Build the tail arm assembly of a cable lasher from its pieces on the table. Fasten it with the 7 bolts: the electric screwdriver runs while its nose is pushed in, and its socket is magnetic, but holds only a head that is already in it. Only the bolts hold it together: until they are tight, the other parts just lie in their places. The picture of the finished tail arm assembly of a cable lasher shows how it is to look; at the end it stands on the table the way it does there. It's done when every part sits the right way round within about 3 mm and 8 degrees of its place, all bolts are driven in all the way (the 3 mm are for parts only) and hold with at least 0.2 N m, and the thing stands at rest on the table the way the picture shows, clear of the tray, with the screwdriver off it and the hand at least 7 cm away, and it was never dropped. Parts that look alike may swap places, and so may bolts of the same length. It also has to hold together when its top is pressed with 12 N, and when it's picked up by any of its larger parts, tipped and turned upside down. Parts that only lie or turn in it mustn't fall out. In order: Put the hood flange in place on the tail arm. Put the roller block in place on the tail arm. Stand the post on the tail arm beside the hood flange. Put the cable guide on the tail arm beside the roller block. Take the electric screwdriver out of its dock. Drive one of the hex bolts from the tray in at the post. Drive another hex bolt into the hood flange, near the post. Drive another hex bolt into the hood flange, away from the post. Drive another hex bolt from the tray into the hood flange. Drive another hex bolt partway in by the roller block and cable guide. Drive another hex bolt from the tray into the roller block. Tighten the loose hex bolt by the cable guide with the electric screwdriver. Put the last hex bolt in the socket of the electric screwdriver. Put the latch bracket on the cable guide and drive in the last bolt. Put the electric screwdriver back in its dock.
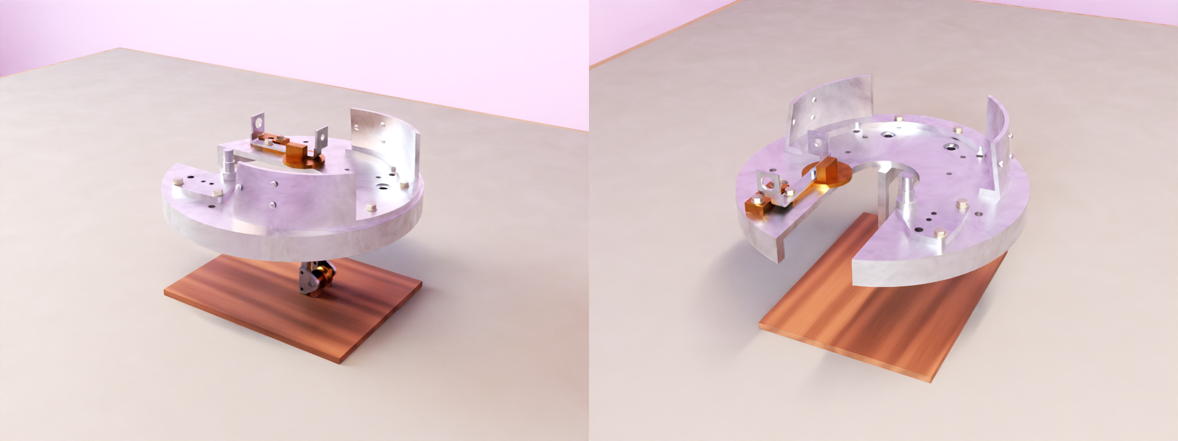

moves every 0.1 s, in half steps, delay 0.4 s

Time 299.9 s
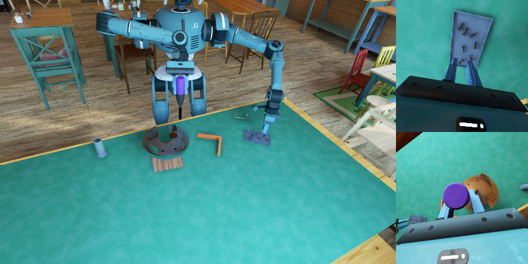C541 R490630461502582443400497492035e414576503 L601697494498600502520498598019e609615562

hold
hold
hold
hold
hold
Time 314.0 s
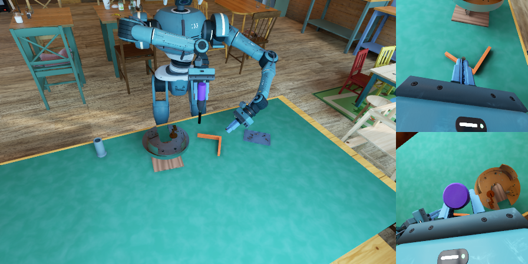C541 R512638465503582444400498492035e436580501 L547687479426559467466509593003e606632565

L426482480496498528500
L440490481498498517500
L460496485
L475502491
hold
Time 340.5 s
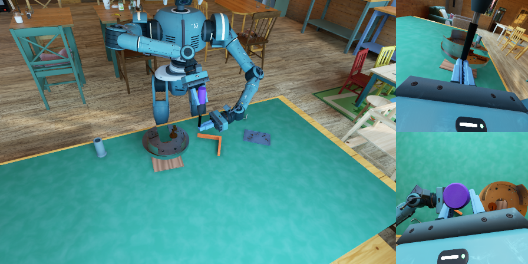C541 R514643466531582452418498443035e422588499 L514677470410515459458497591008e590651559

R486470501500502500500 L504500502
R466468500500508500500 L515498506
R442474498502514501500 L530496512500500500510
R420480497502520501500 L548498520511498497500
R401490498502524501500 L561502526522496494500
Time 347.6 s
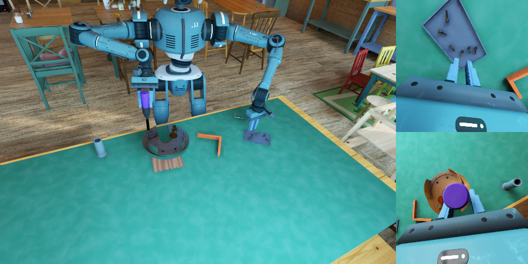C541 R452651463503583444400498492035e378593515 L589701500500600497415498447017e609607561

hold
R501502503
R502504501
hold
R500504500
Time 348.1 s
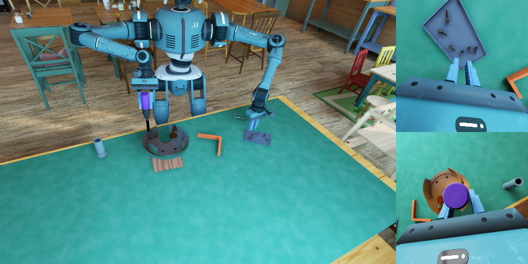C541 R452652463503582444400498492035e378593515 L589701500500600497415498447017e609607561

hold
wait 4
Re490572501
Le500500500
hold
R500500500
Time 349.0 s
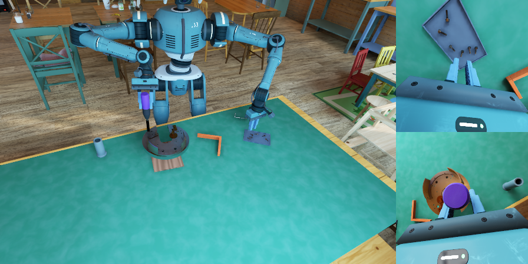C541 R452652463503582443400497492035e378593515 L589701500500600497415498447017e609607561

hold
R500504500500500500500
hold
R501506503
hold
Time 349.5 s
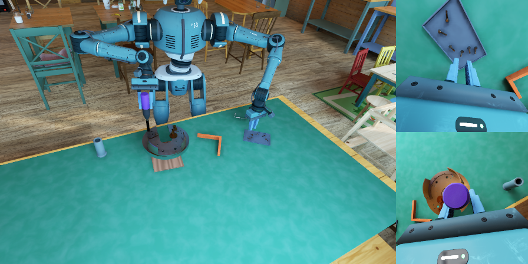C541 R452652463503582443400498492035e377602515 L589701500500600497415498447017e609607561

R500506500
R500508500
hold
hold
hold
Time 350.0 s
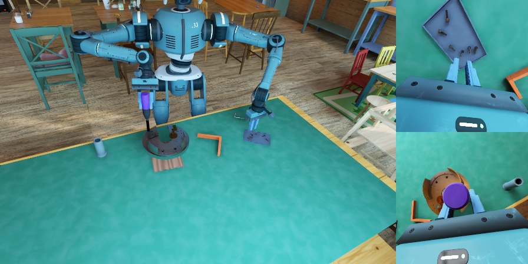C541 R452653463502582443400497492035e377602515 L589701500500600497415498447017e609607561

hold
L500500500
hold
hold
Re499532502
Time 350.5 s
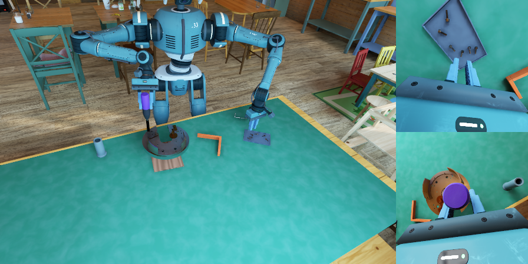C541 R452653463503582443400497492035e377602515 L589701500500600497415498447017e609607561

R500508500 Le500500500
hold
R500504500
R500508500
hold
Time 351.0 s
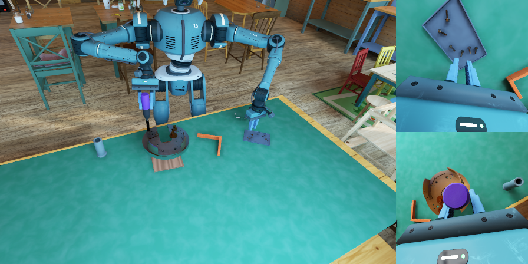C541 R452653463502582443400497492035e377604515 L589702501500600497415498447017e609608562

R500508500
hold
hold
hold
hold
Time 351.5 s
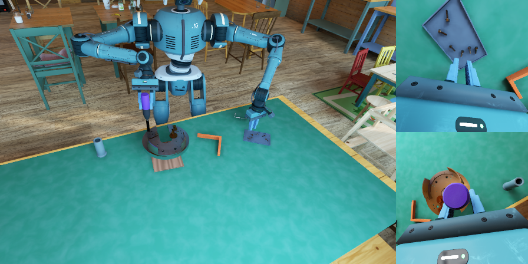C541 R452653463503582443400497492035e377605515 L589701501500600497415498447017e609607561

R500508500
hold
hold
hold
R500508500
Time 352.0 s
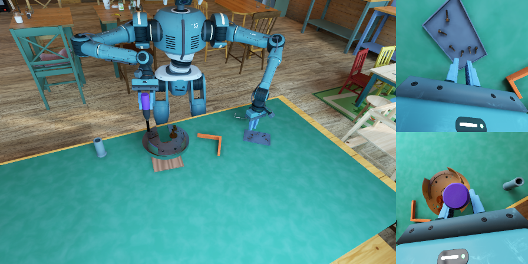C541 R452653463503582443400497492035e377605515 L589701501500600497415498447017e609607561

hold
hold
hold
hold
R500508500
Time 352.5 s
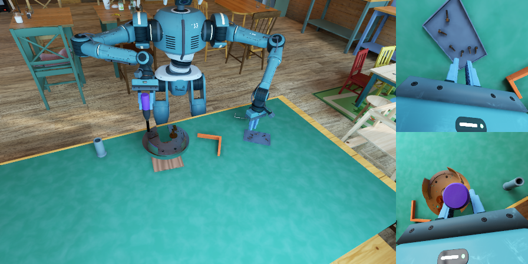C541 R452654463503582443400497492035e377605515 L589701501500600497415498447017e609607561

hold
hold
hold
R500508500
hold
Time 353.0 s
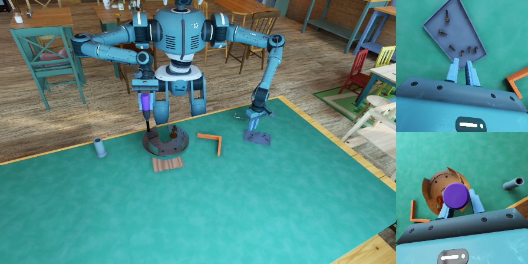C541 R452654463503582443400497492035e377605515 L589701501500600497415498447017e609607561

hold
hold
R500508500
hold
hold
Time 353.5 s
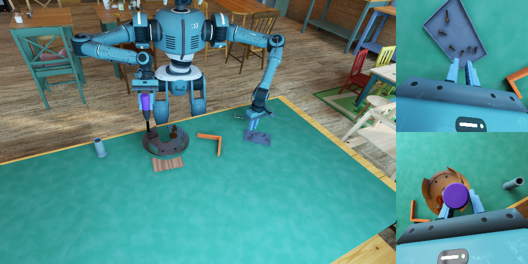C541 R452654463503582443400497492035e377605515 L589701501500600497415498447017e609607561

hold
hold
R500508500 L500502500500500500492
L502508501
L502518501501502498500
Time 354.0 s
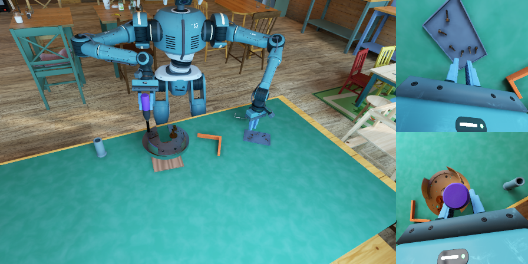C541 R452654463503582443400497492035e377605515 L589701501500600497415498447017e609607561

L504526497
R500508500 L505530496500504500500
L505530496
L503530499
L500524500
